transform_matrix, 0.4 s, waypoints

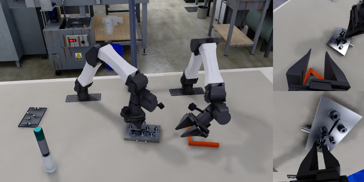R 354 -9 35, 7 -19 -98, 94 35 0, 15. L 466 160 89, 21 -73 -65, -96 -26 -1, 45. Camera 1211 -80 847, -81 6 -58, 8 100 -1
right matrix: -0.345 0.936 0.072 0.354 0.916 0.352 -0.194 -0.009 -0.207 -0.001 -0.978 0.035; gripper: 0.015
left matrix: 0.161 -0.965 0.207 0.466 -0.630 -0.262 -0.731 0.160 0.760 -0.012 -0.650 0.089; gripper: 0.045

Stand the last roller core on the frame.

right matrix: -0.344 0.936 0.073 0.354 0.916 0.352 -0.193 -0.008 -0.206 0.000 -0.979 0.035; gripper: 0.025
